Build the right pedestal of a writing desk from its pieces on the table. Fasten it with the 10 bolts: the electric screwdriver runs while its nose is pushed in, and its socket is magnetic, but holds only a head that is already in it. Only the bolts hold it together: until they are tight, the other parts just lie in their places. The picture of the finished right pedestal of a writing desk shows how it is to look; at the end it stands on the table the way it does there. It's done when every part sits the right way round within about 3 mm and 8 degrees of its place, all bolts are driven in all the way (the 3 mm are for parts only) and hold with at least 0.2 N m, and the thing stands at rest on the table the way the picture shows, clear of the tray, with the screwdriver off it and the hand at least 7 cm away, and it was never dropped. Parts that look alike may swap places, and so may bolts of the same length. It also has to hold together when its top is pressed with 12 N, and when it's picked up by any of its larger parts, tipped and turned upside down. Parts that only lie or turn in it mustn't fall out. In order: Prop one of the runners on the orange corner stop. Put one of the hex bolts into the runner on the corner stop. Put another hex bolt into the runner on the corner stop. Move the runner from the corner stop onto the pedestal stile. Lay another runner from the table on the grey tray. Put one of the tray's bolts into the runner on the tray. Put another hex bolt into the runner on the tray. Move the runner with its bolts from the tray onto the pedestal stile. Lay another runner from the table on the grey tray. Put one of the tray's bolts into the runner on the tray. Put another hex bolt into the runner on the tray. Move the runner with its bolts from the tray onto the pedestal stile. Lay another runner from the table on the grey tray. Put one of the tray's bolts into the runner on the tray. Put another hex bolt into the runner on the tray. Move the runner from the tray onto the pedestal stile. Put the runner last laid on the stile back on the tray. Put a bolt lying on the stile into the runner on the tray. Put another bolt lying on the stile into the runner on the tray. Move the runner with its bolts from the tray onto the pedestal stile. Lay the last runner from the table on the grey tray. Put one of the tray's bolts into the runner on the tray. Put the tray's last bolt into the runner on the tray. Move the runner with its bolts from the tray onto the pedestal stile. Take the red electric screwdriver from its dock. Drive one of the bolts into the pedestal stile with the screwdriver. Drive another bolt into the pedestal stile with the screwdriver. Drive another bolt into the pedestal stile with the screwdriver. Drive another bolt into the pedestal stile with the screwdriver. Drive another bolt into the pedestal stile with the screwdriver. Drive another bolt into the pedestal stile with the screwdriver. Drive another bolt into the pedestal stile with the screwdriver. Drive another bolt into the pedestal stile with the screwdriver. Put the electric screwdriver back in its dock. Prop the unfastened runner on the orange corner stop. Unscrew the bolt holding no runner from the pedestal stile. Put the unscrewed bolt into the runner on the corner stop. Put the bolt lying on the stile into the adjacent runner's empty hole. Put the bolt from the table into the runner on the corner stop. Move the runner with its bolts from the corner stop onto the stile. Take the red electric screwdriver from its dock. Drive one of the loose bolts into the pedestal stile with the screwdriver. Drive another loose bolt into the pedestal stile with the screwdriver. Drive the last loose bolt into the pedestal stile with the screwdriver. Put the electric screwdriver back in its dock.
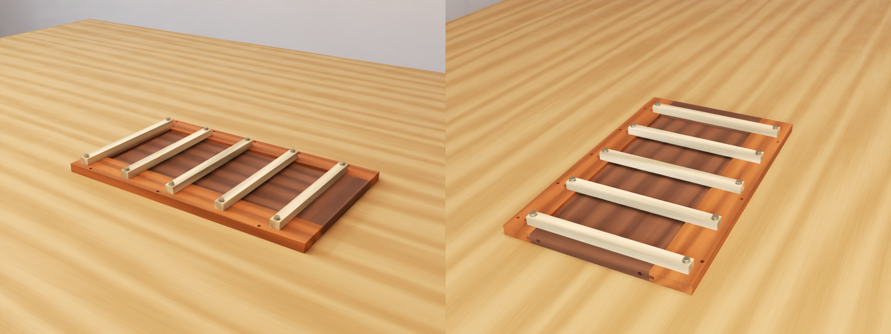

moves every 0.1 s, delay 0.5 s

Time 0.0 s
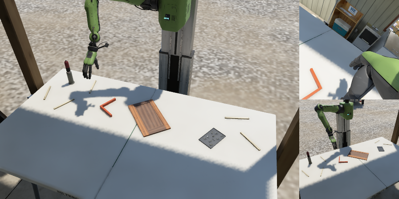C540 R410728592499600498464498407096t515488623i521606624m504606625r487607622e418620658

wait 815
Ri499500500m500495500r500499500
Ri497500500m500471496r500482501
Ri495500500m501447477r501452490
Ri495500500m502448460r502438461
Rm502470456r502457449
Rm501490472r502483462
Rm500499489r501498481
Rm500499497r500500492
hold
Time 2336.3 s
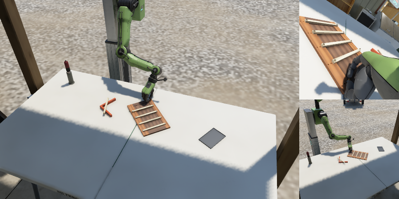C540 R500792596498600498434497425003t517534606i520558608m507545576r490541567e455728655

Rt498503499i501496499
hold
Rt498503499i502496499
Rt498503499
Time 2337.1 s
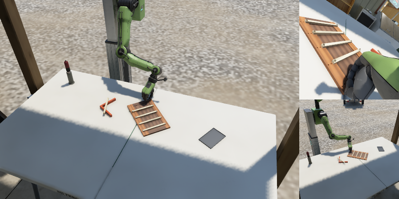C540 R500792596498600497434497425000t516538606i520554608m507545576r490541567e455727655

Rt496497501i504502500
Rt496496500i503504500
Rt499497500i501504500
Rt504497500i496504500
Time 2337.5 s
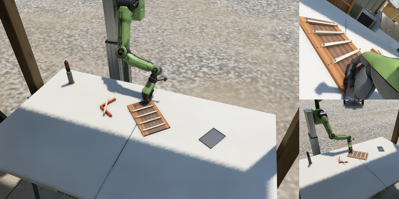C540 R500792596498600497434497425000t513540605i523552607m507545576r490541567e455728655

Rt508497500i493503500
Rt508498500i493502500
Rt505500500i496499500
Rt502502500i499496500
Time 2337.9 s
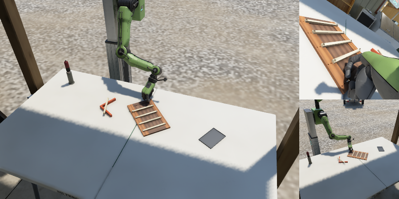C540 R500792596498600498434497425000t509537606i526555607m507545576r490541567e455728655

Rt501505499i501494499
Rt500505499i501494499
Rt499504499
hold
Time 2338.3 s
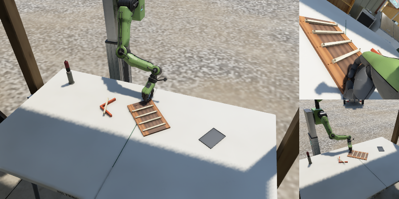C540 R500792596498600498434497425003t518534606i519558607m507545576r490541567e455728655

Rt498503499i501496499
Rt498503499i502496498
Rt497503499
Rt498504499i502496499
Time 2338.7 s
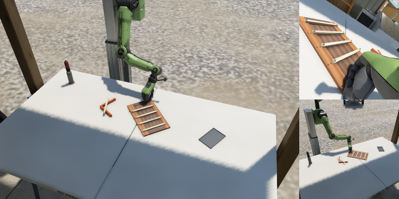C540 R500792596498600497434497425000t518537606i519554608m507545576r490541567e455727655

Rt498504499
Ri501496499
Rt498500501i502499500
Rt496498501i503502500
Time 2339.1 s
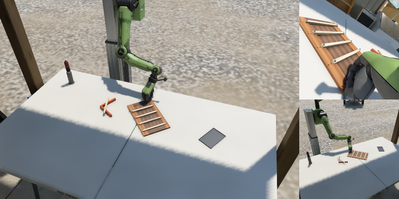C540 R500792596498600497434497425000t516538605i521553607m507545576r490541567e455727655

Rt496496501i504504500
Rt498496500i502504500
Rt502497500i498504500
Rt506497500i494504500
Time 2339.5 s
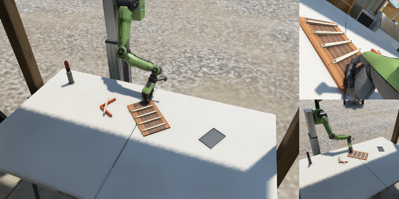C540 R500792596498600497434497425000t513540605i523551607m507545576r490541567e455728655

Rt508498500i492503500
Rt507499500i495501500
Rt504501500i498497500
Rt501504499i500494499
